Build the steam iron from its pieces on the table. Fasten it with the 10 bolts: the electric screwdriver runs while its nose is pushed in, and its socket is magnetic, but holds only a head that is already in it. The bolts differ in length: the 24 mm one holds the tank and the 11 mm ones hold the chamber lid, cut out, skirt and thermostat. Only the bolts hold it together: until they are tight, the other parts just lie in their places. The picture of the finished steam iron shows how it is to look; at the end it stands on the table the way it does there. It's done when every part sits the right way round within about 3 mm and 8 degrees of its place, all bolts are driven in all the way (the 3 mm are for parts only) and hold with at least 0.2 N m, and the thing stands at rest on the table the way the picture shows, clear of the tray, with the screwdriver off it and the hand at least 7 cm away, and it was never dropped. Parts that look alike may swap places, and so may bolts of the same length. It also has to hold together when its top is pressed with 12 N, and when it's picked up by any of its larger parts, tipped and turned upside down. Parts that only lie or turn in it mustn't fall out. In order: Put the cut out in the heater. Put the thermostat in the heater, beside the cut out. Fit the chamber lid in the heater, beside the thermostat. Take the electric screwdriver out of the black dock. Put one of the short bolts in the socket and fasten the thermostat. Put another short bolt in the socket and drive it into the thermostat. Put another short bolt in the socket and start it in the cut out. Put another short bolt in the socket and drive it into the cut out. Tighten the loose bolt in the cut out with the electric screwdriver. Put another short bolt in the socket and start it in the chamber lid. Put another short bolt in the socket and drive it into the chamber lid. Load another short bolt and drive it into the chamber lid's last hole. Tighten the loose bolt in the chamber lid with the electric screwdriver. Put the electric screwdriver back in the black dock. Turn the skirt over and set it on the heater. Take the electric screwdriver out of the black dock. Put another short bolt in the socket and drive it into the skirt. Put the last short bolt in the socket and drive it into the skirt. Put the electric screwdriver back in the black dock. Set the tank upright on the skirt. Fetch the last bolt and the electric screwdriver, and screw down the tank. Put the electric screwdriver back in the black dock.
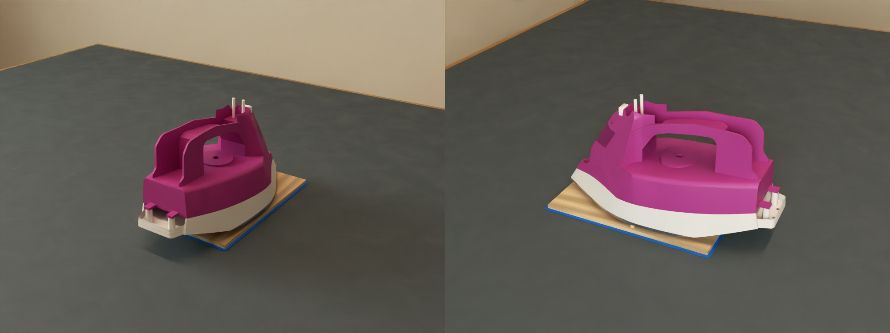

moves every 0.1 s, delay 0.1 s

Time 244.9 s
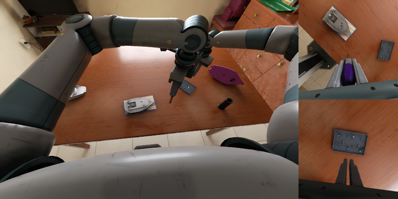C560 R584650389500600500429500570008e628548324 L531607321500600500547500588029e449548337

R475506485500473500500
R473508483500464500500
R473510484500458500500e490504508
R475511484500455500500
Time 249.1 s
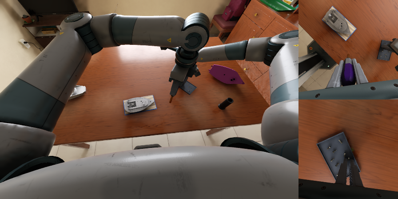C560 R566668378500600500402500479008e620556329 L531606321500600500547500588029e449548337

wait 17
R499499499500500500497
hold
hold
R499499498500500500497
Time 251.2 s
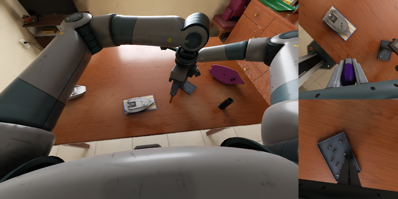C560 R566668379500600500402500479002e620556329 L531606321500600500547500588029e449548337

hold
hold
R499499499500500500506
hold
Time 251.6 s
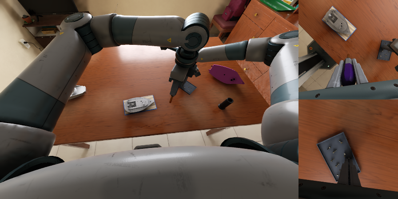C560 R566668378500600500402500479001e620556329 L531606321500600500547500588029e449548337

hold
hold
hold
hold
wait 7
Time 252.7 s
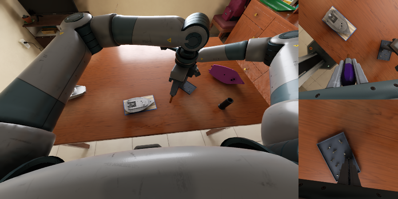C560 R566668378500600500402499479002e620556329 L531606321500600500547500588029e449548337

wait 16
R499497499500500500490 L499498500500502500500
R499489499 L501496505500508500500
R498479497500501501500 L502493510500517500500
R495467492498508507500 L504490515500528500500
R492461484495516514500 L504490517500537500500
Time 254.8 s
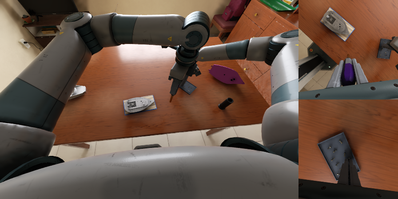C560 R566666378499600499402499479001e621555329 L532605323500600500554500584029e449547337

R488463475490525521500 L504491517500543500500
R485470467486531526500 L504492515500546500500
R482478466482533528500e534511468 L503493514500547500500
R482482467478534528500 L503493513500547500500
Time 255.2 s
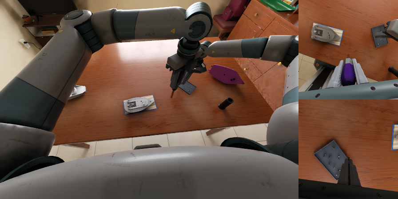C560 R562654372479598494402479504001e631553321 L534603329500600500586500552029e450546337

R481485470475533527500 L503494514500546500500
R482487471473531527500 L503495516500546500500
R482488472470529526500 L503497519500544500500
R482488473468527525500 L504500520501540500500
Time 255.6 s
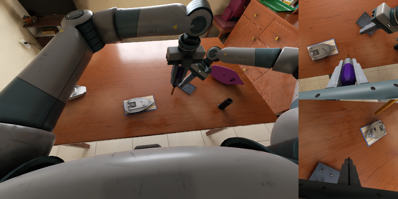C560 R556650361446583484422458547001e641559310 L535602334500600500600500500029e451546337

R482489472465525524500 L503506514501529500500
R480489471464522524500 L501511508501518500500
R478489468462519524500e501531489 L499514502500509500500
R474490467462516523500 L499513500
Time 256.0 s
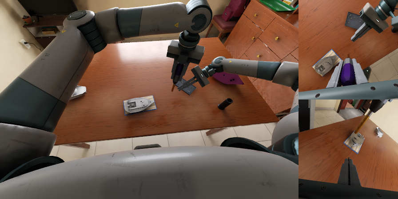C560 R550647352420556477453466582001e644569303 L536604340500600500593500463029e452546336

R471492469466511519500 L499510499
R469495474472508515500 L499505499
R472498482483504509500 L499502498
R477501488491502505500
